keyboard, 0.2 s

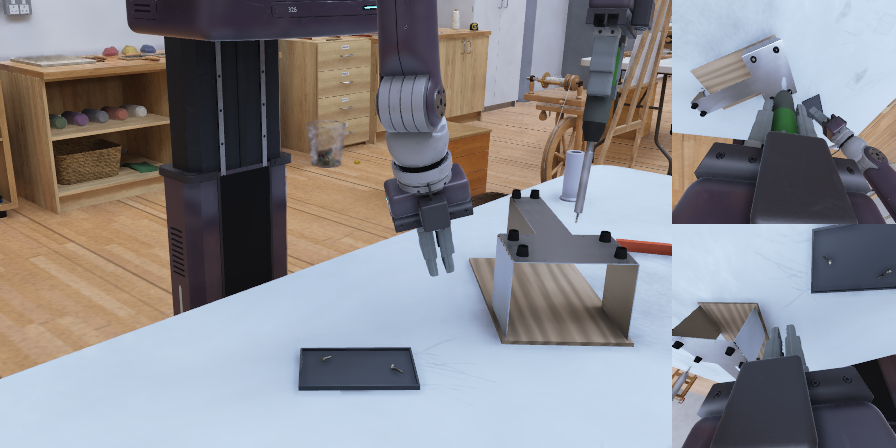R 134 337 850, 22 94 25, -97 24 -4, 9. L 351 131 949, -11 97 -21, -50 -24 -83, 32. Base. Camera 1231, 0 32 95, 100 -1 0

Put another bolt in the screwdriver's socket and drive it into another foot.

R> a15 f17 s18 k5 q16 j5 L> d24 f4 s29 i7 l5 x9
